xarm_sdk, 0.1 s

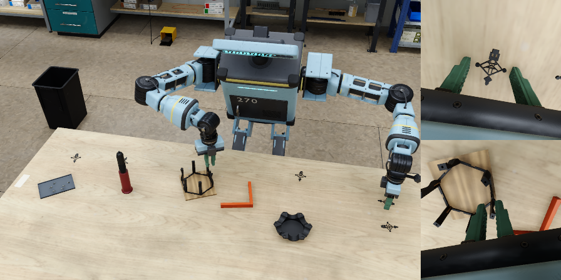R 454 -150 877, 0 0 -100, -49 87 0, 15. L 422 580 772, 0 -1 -100, 99 -11 0, 62. Base. Camera 1745 185 2098, -75 -19 -64, -23 97 -3
right.set_servo_cartesian([454.2, -150.2, 877.5, -179.8, -0.1, -150.5])
right.set_gripper_position(114)
left.set_servo_cartesian([421.8, 580.1, 772.1, 180.0, 0.4, 83.7])
left.set_gripper_position(483)
base.move(0.0, 0.0, 0.0)

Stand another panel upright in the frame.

right.set_servo_cartesian([454.1, -150.4, 877.1, -179.8, 0.0, -150.5])
left.set_servo_cartesian([421.8, 580.0, 771.2, 180.0, 0.4, 83.3])
left.set_gripper_position(343)
